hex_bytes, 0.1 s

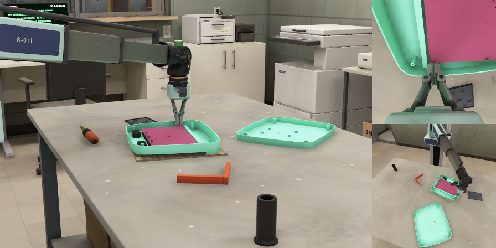R -30 431 1835, 0 100 -1, -98 0 -21, 0. Base. Camera 473, 0 23 97, 100 1 0

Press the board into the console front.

800800800800800800FFF800800800
